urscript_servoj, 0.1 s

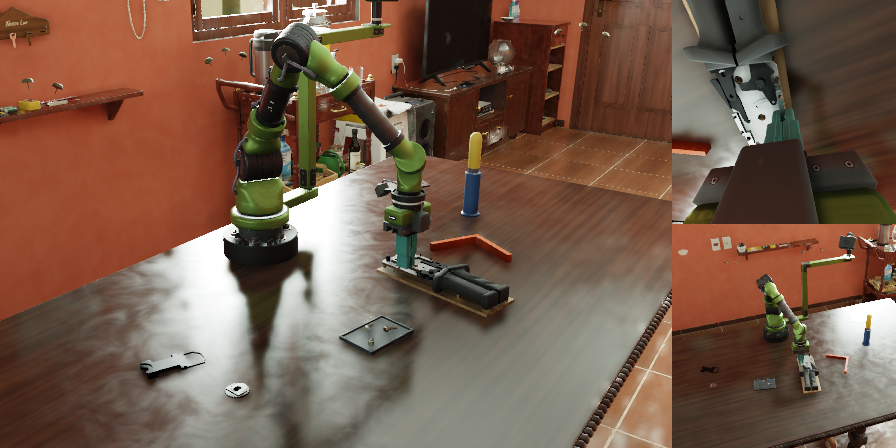R joints 29 30 47 122 -46 49 37, 344 63 43, 1 -1 -100, -18 -98 1, 5. Camera 1021 -1156 658, -54 76 -36, 82 58 1
servoj([0.5146, 0.5161, 0.8197, 2.1243, -0.8055, 0.8483, 0.6487])
rq_move(241)

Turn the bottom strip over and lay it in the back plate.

servoj([0.5099, 0.5206, 0.8144, 2.1253, -0.8098, 0.8425, 0.6552])
rq_move(254)
